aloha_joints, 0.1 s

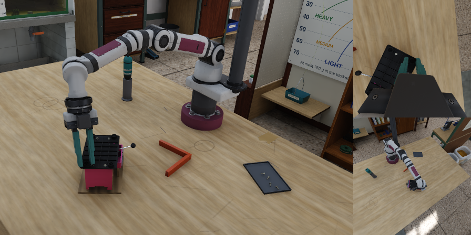R joints -3 66 39 -6 83 -101, 585 98 112, 8 30 -95, 96 -27 0, 21. Camera 973 785 699, -63 -60 -49, -72 68 9
[-0.044, 1.149, 0.678, -0.100, 1.452, -1.771, 0.26]

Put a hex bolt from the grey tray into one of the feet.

[-0.044, 1.147, 0.676, -0.103, 1.458, -1.771, 0.38]
